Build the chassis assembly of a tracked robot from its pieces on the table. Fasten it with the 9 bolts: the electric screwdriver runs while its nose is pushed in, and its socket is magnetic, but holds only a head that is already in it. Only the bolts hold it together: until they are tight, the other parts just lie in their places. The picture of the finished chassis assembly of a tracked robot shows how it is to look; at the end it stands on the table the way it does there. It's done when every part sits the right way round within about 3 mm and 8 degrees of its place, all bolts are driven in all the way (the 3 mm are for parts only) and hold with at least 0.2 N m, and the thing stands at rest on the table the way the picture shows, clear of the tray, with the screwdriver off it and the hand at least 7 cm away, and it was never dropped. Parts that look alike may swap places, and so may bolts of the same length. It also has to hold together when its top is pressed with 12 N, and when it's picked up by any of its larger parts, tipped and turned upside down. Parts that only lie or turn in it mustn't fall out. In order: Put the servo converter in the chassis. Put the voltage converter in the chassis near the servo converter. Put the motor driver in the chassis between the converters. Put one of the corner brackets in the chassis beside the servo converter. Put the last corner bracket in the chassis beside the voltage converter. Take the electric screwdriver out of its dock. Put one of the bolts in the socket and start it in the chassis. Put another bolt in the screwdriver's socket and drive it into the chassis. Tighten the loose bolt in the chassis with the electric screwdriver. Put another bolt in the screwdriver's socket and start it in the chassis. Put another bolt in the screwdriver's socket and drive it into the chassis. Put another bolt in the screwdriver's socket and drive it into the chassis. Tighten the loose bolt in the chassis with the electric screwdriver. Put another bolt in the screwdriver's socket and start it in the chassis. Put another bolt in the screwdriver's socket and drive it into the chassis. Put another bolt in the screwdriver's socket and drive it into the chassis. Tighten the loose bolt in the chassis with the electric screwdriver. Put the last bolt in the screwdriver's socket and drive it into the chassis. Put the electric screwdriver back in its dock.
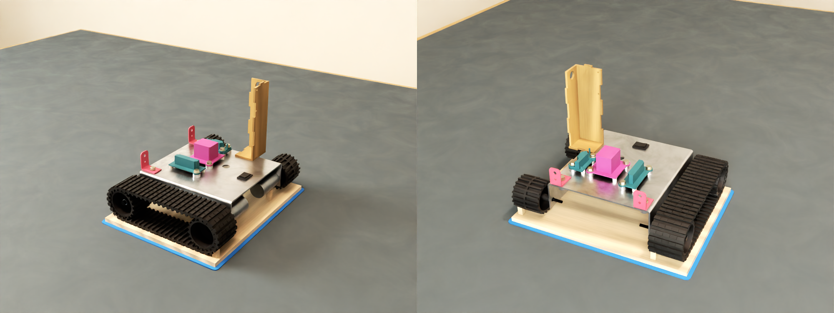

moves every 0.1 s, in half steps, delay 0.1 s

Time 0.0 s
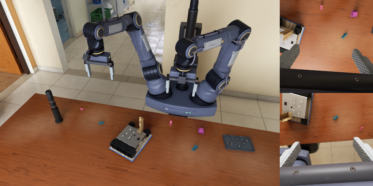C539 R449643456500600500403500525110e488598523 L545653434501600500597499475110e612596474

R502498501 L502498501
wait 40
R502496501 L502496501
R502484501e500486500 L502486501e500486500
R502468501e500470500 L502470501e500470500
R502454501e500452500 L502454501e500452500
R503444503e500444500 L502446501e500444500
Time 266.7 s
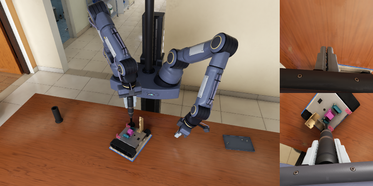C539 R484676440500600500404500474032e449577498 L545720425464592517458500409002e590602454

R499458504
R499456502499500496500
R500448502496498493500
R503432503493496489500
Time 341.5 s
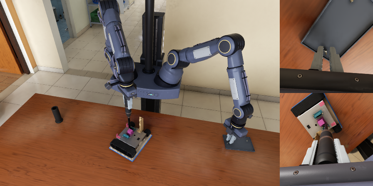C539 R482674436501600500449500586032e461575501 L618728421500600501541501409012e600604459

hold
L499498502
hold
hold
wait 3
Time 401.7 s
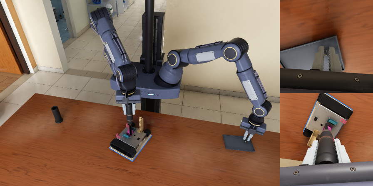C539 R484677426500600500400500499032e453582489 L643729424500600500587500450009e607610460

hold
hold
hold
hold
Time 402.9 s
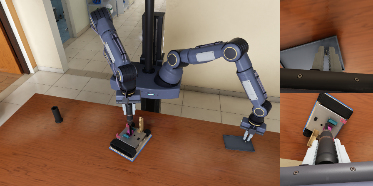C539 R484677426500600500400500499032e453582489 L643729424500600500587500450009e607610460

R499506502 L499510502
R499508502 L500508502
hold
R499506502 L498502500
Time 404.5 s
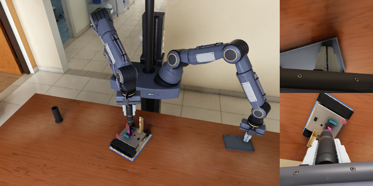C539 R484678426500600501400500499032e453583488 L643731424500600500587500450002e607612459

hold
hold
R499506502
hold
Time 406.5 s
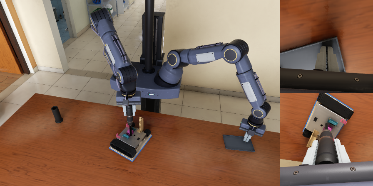C539 R484679426500600501400500499032e453583488 L643731424500600500587500450002e607612459

hold
hold
hold
R499506502
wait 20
R499502502 L499494502
R499494502 L499486502
R499482502 L497480503
R499470502 L492476502500502502500
R499458504 L478476501501510506500
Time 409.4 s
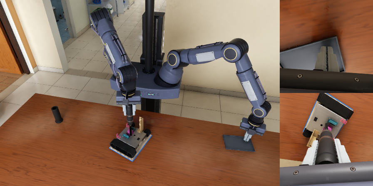C539 R484677426500600501400500499032e453582489 L642729424500600500587500450002e606609460

R499460504 L461476500504520509500
R499458504499498496500 L434476500506530515500
R500452506497496495500 L414472501505538521500
R499438511494492491500 L398474503504544526500
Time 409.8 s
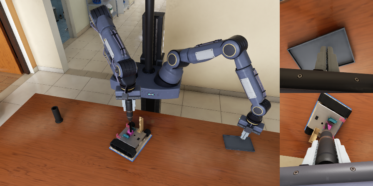C539 R484668426502600500400502498032e451580493 L632724424492600504577509437002e605605461

R503424512493490487500 L392478504503546528500e487488499
R509420512492490485500 L387486503501548531500
R520426514492488485500 L383492502500548531500
R537448516492488485500 L384498504498546532500
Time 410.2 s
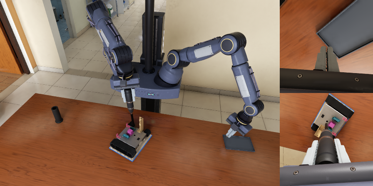C539 R485654428510599495401510491032e446576501 L610720424474596512548523416002e603603461

R553468516492488484500 L381498503496546534500
R564488517490488484500 L386498504492544535500
R575496518490488484500 L383498502490544535500
R577502520490488484500 L384498504488542536500
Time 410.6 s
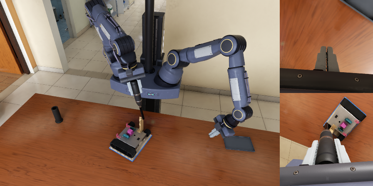C539 R497648431522597490404520481032e446574503 L586720425457588520512527404002e603607459

R577506518490488486500 L385500502486540536500
R568518516488488486500 L387500501484538537500
R562532517488488484500 L385502502483538539500
R543552516488490484500 L400502502484532535500
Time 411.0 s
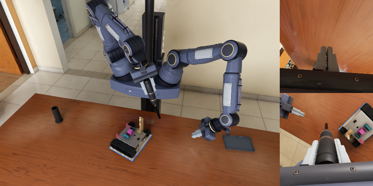C539 R512652434532594485408527472032e448575502 L562721425442577527478517404002e605614455

R528572514488488484500 L412504503485526531500
R513576511489490488500 L441498502488516519500
R507570511491492490500 L462494503493510512500
R504554509494494493500 L480490503
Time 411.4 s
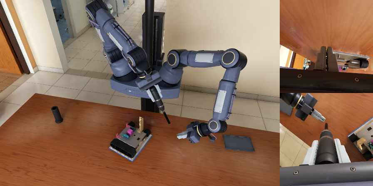C539 R519666436542588481414533462032e447577498 L546721425433568531460502408002e605620452

R503538505497496495500 L491492504
R504520501 L497492503500500500500
R502510501
R502502500
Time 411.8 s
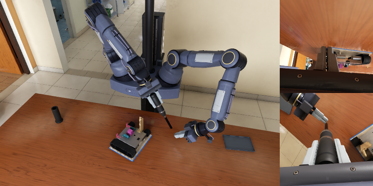C539 R520674436546587480416535460032e447579494 L544720425433567531458500409002e605620452

R500500502
R499498502
hold
hold
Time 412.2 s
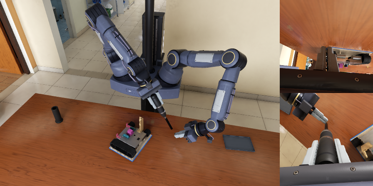C539 R520674436546587480415535460032e447579494 L544720425433567531458500409002e605620452

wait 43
L497496503501500504500
L491490506505500513500
L488484509508500515500
L486478510504500509500
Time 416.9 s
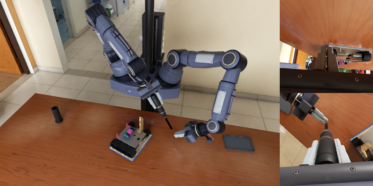C539 R520674436545587480415535460032e447579494 L543718426428561533459501409002e606622452

L486478510
L487480507
L491484504
L495488503
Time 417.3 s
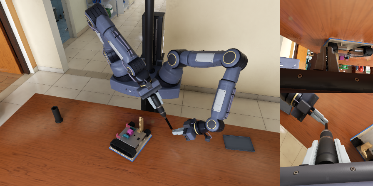C539 R520674436546587480416535460032e447579494 L541715427427560533459500409002e606620453

L497490505
L497490505
L497492503
hold
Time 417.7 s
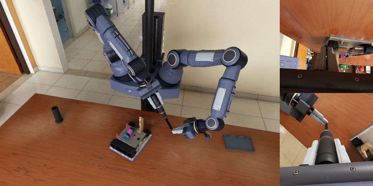C539 R520674436546587480416535460032e447579494 L540713427427560533459500409002e606618454

R499496502501504498500
R499496502505514497500 L499496502
R499496502513526495500
R499496502520536491500
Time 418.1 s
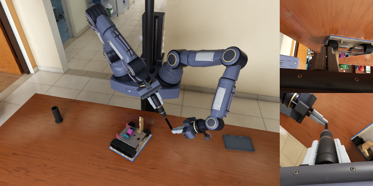C539 R520674436545587480413538470032e448579495 L540713427427560533459500409002e606618454

R499498502524546488500 L497498503
R499498502526552487500
R499496502528554487500
R499496502528554487500
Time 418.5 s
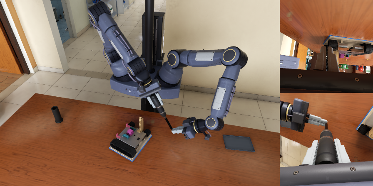C539 R520674436546587480413548509032e451578496 L540713427427560533459501409002e606618454

R499496502528554487500
R499496502526554487500
R500498502526552487500
R500498502524548488500 L499496502
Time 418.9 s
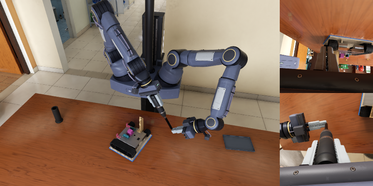C539 R520674436546587480429549550032e455576498 L540713427427560533459500409002e606618454

R498498500520542489500
R499496502515532492500
R499496502511522495500
L499498502
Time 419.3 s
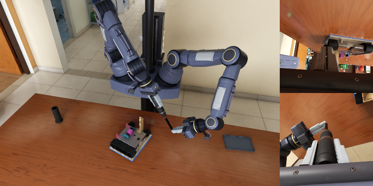C539 R520674436546587480446545572032e458576499 L540712427427560533459501409002e606618454

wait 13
L499498502500500500514
L499498502500500500508
hold
hold
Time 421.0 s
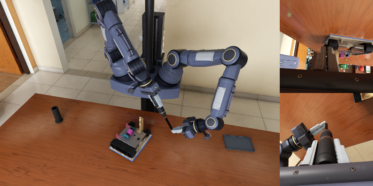C539 R520674436546587480447545572032e458576499 L540712427427560533459501409002e606618454

hold
hold
R497494503 L500498502
R493486504 L504496499
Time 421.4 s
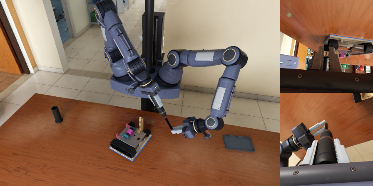C539 R520674436546587480447545572032e458576499 L540712427427560533459501409009e606618454

R489478507 L508492498
R487472507 L512488497500500498500
R487466507500498502500 L514488497496500493500
R486452503500494506500 L516488496491500482500
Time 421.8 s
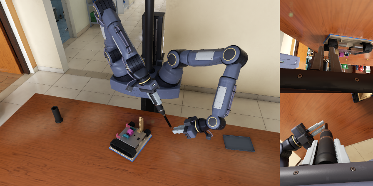C539 R518669437545587480447544572032e456574503 L542711426429562533459501409009e606616455

R484438504499490511500 L519486495486500468500
R476424504498484515500 L527480493478500452500
R465420507497480519500 L537478493473500441500
R447430509497478521500 L541474490471500435500
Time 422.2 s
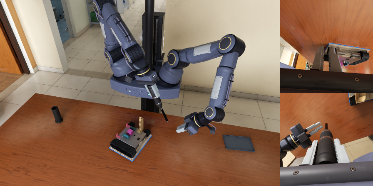C539 R514655438537591484435538565032e455571510 L548707425451584522459500409009e597600460

R433450513499478521500 L541474490471500435500
R419472516501478520500 L536476489472500439500
R414486517501476522500 L529480493477500450500
R412492518501476522500 L521486495483500465500
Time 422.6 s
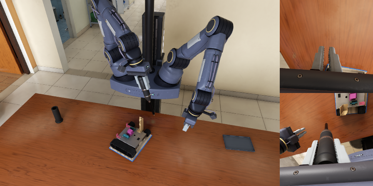C539 R498648440525596489420527554032e450570514 L556703422490599505459500409009e582585466

R415500515503476522500 L514490499490500478500
R427518514505476519500 L506496500
R443540510505476519500
R463564507505476519500
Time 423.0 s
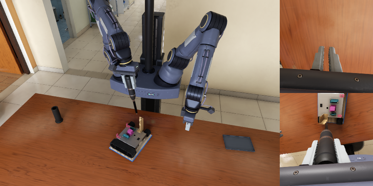C539 R483652443512599495409513539032e447570515 L558702422500600500459500409009e579583468

R478576503504478517500
R486574503506482515500
R492560500505486511500
R496552501
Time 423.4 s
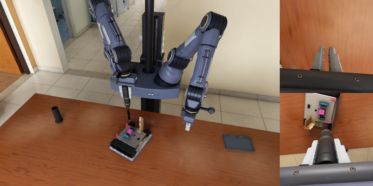C539 R480667443501600500404501527032e451572507 L558702422500600501459500409009e579583467

R500542502500496502500
R499530504
R499518504
R499510502
